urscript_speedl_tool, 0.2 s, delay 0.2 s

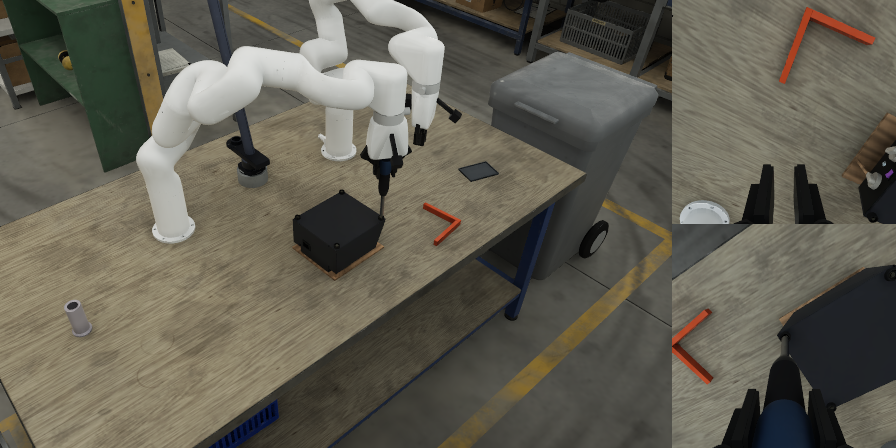R 140 885 1260, 2 100 1, -98 2 -19, 34. L 257 913 1464, 1 100 -2, -34 -1 -94, 14. Camera 1172, 1 65 76, 100 -1 0

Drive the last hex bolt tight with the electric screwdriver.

speedl(in_tool([0.000, 0.000, 0.005, 0.00, 0.00, 0.00]), a=5) # right
rq_move(255) # right
speedl(in_tool([0.000, 0.000, 0.000, 0.00, 0.00, 0.00]), a=5) # left
rq_move(215) # left
